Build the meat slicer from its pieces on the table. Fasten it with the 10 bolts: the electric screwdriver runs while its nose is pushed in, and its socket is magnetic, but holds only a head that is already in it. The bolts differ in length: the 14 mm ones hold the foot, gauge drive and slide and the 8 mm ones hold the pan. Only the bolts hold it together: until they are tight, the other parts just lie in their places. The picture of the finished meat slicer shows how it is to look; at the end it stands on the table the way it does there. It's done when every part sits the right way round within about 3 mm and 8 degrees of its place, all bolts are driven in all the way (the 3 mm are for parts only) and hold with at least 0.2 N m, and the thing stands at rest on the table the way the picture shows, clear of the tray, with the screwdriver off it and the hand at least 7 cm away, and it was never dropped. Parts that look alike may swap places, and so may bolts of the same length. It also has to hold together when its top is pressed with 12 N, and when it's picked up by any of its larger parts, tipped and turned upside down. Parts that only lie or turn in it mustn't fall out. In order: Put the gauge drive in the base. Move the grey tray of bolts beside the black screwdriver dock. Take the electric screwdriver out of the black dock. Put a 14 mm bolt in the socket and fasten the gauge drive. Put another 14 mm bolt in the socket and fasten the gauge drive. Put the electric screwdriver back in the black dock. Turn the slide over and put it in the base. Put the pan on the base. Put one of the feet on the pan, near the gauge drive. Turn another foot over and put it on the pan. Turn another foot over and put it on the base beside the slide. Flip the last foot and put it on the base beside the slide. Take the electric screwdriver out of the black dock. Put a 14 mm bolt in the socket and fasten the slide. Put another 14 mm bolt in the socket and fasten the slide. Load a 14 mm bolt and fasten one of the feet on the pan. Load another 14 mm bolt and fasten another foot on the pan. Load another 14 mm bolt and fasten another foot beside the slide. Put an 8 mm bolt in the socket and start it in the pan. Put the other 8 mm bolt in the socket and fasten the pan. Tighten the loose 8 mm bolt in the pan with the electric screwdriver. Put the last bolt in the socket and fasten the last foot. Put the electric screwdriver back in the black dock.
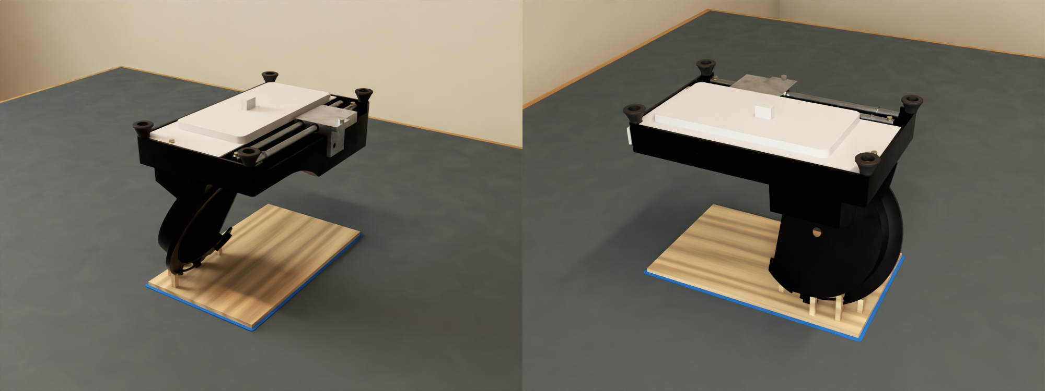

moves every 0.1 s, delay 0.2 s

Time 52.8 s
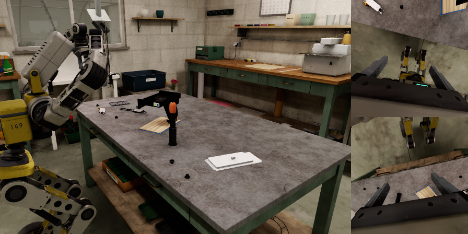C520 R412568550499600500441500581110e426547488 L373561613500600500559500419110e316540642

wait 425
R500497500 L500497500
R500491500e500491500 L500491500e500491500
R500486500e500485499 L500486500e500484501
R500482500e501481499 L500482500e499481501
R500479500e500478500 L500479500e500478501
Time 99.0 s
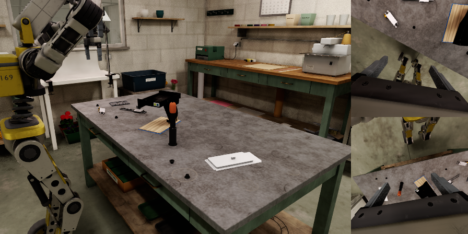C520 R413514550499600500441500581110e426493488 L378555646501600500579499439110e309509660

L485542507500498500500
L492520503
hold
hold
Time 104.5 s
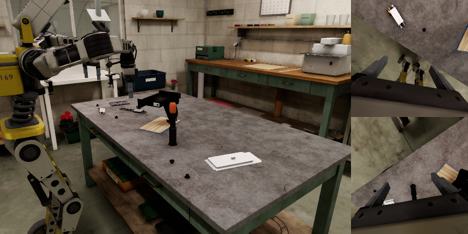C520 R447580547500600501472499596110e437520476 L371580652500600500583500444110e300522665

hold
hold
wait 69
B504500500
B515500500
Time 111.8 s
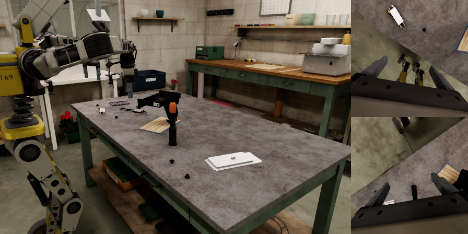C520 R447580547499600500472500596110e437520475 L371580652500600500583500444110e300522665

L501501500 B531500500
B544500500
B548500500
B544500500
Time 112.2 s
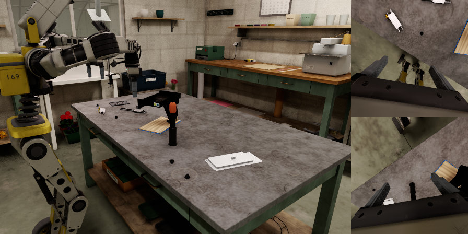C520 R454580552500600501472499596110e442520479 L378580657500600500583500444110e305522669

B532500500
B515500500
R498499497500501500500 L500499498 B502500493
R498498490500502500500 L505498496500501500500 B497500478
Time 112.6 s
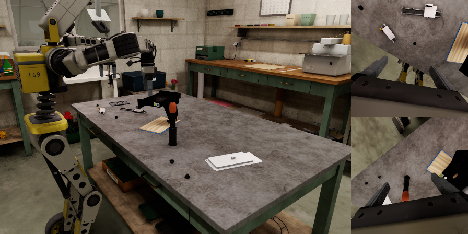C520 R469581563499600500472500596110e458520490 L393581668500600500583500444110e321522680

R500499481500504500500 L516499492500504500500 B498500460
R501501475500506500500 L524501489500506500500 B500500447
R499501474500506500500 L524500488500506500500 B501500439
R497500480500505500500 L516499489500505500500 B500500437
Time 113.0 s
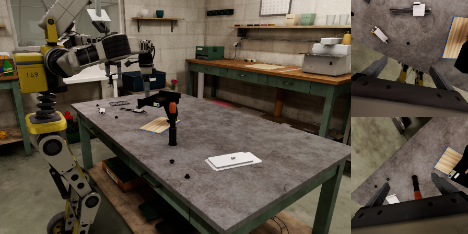C520 R467580546499600500485500599110e452521480 L406581661500600500575500434110e333522682

R497500490 L507500493 B500500441
R499500501500500500500 L499500501 B500500452
R503500511500497500500 L492500509500498499500 B501500467
R506500521499495500500 L485500515500495499500e480501507 B501500485
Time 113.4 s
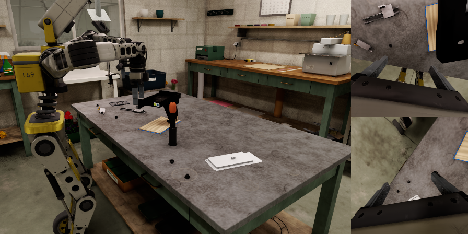C520 R461580518499600501510499600110e431525455 L429580644499600500557500418110e365520680

R508500526499494500500 L481500518500493500500
R508499524500494500500 L482500516500494500500
R504499515 L487500510500496500500
R502500506500498500500 L494500504
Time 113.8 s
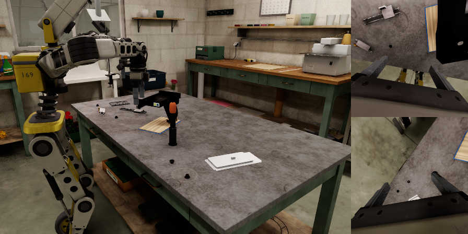C520 R463580522499600500506500600110e430522457 L427580647500600500560500420110e365521681

hold
L500500501
R500500500
hold
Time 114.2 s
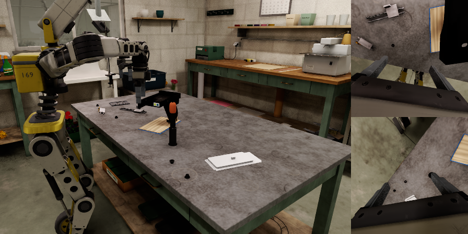C520 R464580525499600500503500600110e433521460 L424580649500600500562500421110e361523683

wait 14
L500500500500500500497
L499502504500503500500
L499505509499506500492
L498511517498512500500
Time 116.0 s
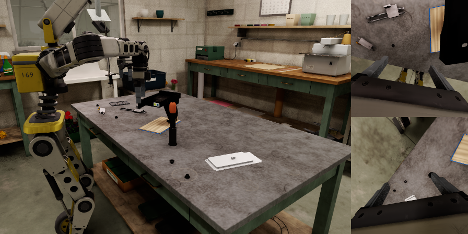C520 R464580525499600500504500600110e433521460 L424580649500600500561500421107e361523683

L497517525498518499490
L495521532497524499500
L492523536497527500490
L489524536497529501500
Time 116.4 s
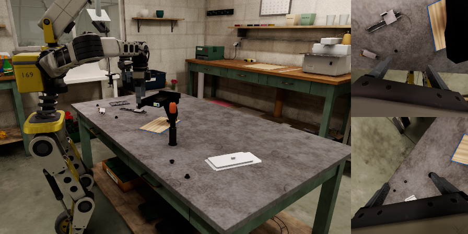C520 R464580525499600500504500600110e433521460 L423586658501600497542497409090e356526685

L487526534497529501490
L483527533496529501500
L479528532497529501490
L476528529497529501500e486507501
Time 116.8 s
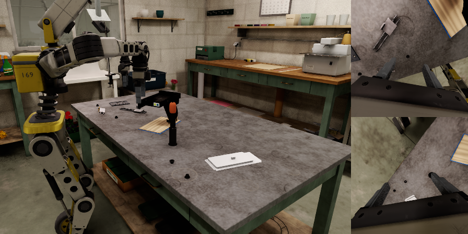C520 R464580525499600500504500600110e433521460 L418597673497600492500492400070e349533687

L474529526497529502493
L472529523498529502500
L469529521498529502497
L466527518498529503500
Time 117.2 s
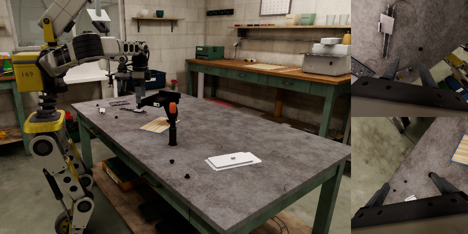C520 R464580525499600500504500600110e433520460 L407610686490599489458486410053e343537687

L464526515499529503500
L463525511499529503500
L462525507499529504500
L463522504500526504500
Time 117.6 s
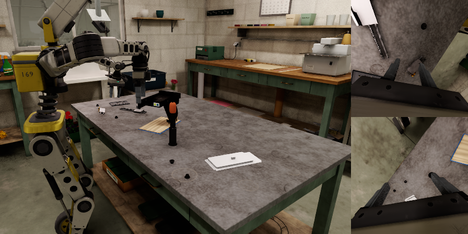C520 R464580525499600500504500600110e433520460 L391622693482598493424482438050e336540687

L467518503500523503500
L475513502500517502500
L483508501500511501500
L491504500
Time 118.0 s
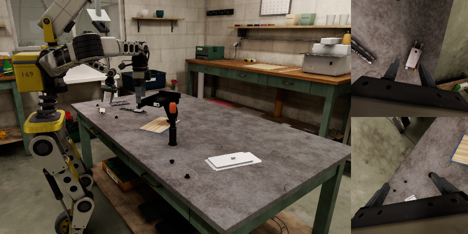C520 R464580525499600500504500600110e433520460 L376631695476597500407477470050e328542686

L497501499500501500500
hold
L501500500500500500500
L501500501
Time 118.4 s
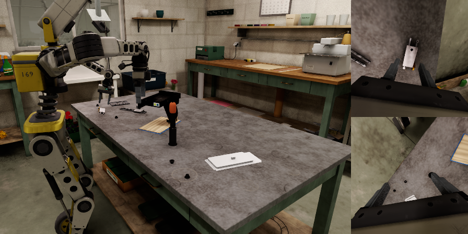C520 R464580525499600500504500600110e433520460 L373633695475597502406476477050e325542685

hold
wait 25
L500501500
L498505501
L495511501
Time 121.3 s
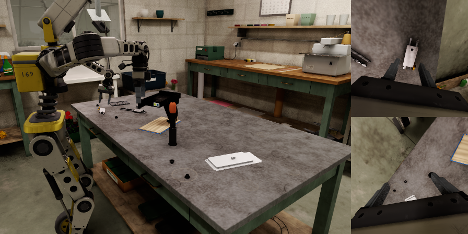C520 R464580525499600500504500600110e433520460 L373633695475597502406476477050e325542685

L493519502
L492524502
L493522501
L495517501
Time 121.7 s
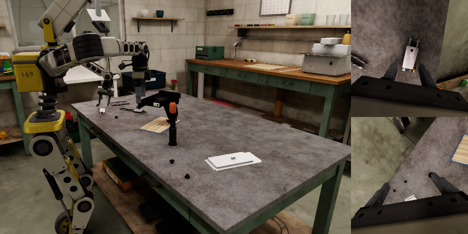C520 R464580525499600500504500600110e433520460 L371638696475597502406476477050e327543685

L496513501
L497509500500500500494
L498506500
hold
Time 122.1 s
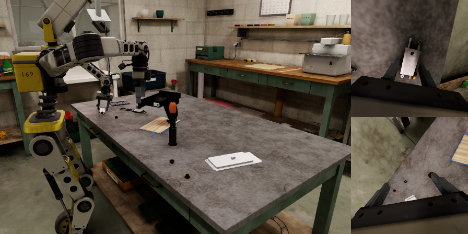C520 R464580525499600500504500600110e433520460 L369646696475597502406476477050e330544686

hold
L500500500500500500472
hold
hold
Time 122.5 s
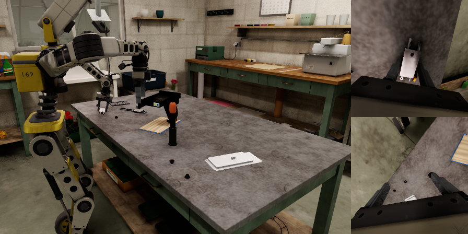C520 R464580525499600500504500600110e433520460 L368648696475597502406476477044e330544686

L500500500500500500490
L500500500500500500490
L500500500500500500490
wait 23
L500499500
L500496500
L502492499
L505486497500499500500
L510482493500498499500
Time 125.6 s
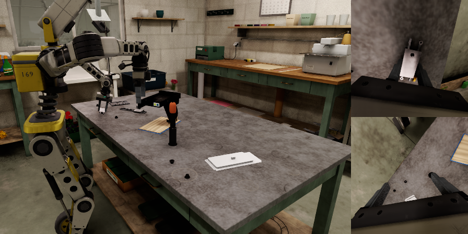C520 R464580525499600500504500600110e433520460 L368647696475597502406476477037e330544686

L518480487500496499500
L525480481500494499500
L531481476500493498500
L534482474500492497500
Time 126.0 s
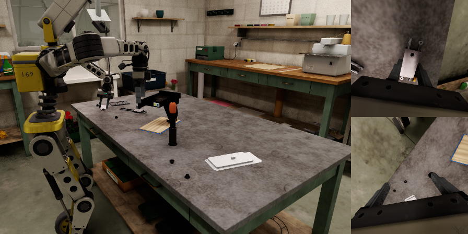C520 R464580525499600500504500600110e433520460 L373640693476597501406477473037e328543685

L535482473500492497500
L534481473500492498500
L534480472500491498500
L534480473500491497500
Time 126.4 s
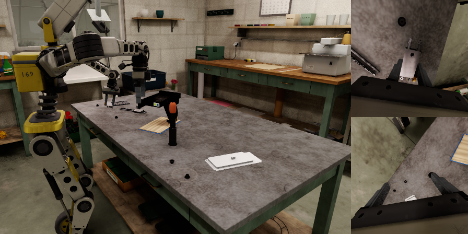C520 R464580525499600500504500600110e433520460 L387632682480598499409481463037e335543687

L534480473500492497500
L533480474500492498500
L533480474500492498500
L532480475500492497500
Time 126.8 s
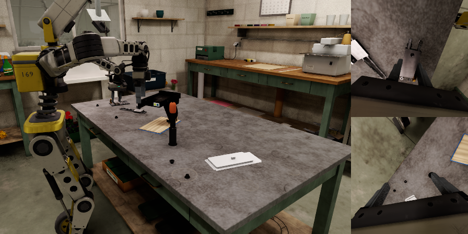C520 R464580525499600500504500600110e433520460 L402623670484599497414485451037e346542687

L532480475501492497500
L533480475501492497500
L535481474501492497500e534491491
Re500502500 L536481473500492498500
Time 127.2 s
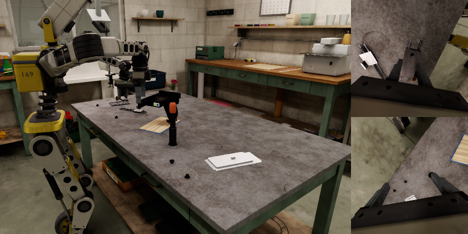C520 R464580525499600500504500600110e433520460 L417614659488599496421488440037e358541686

L536482472500492498500e535492486
Re499502500 L535482472501492498500
L536482472502491497500
L536485472501491497500
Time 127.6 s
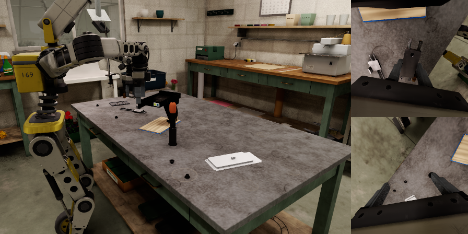C520 R464581525499600500504500600110e433522460 L432607647492600495429491431037e374538681

L535489473501492498500
L535491473502492498500
L535494473502492497500
L534498474501492497500
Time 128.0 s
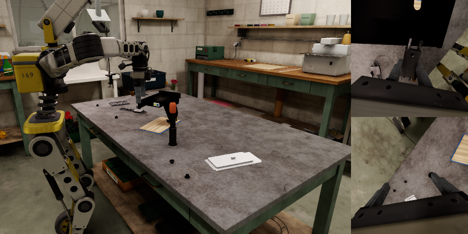C520 R464580525499600500504500600110e433521460 L448600635495600497438495422037e389534672

L530502477501493498500
L524505482501494498500
L516505488501496498500
L509504493
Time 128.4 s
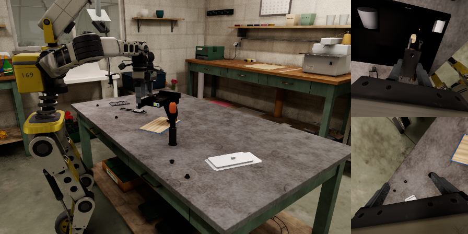C520 R464580525499600500504500600110e433521460 L463599623498600499448498415037e402535659

L503501497500499499500
L500500500
L500499500500500500500
hold
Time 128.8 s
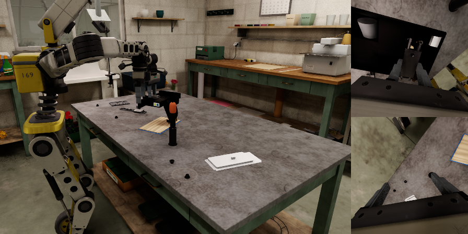C520 R464580525499600500504500600110e433521460 L468601619500600500452500412037e405536655

hold
hold
hold
hold
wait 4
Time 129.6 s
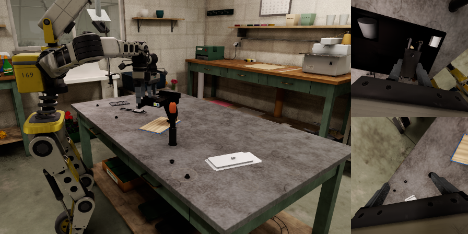C520 R464580525499600500504500600110e433521460 L468601619500600500452500412037e405536655

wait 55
L499502501
L499506502
L499511504
L499514504
L499513503e500503500
Re500500500 L499508501
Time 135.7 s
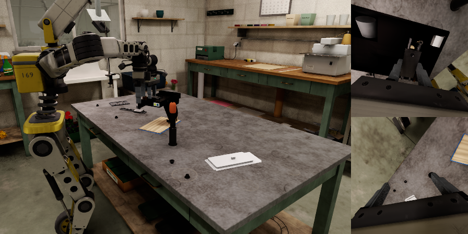C520 R464580525499600500504500600110e433521460 L467604620500600500452500412037e405538655

L500503500
L500503500
L499505500
L500504500
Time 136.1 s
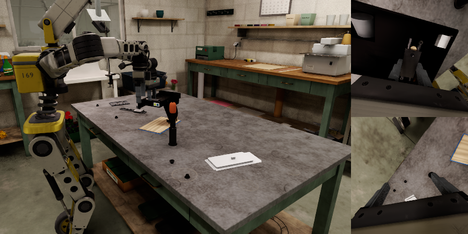C520 R464580525499600500504500600110e433520460 L467607621501600500452500412037e405538655

L500504500500500500500
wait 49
L500503499
L500502499
L500500498
L500498498
L500497498
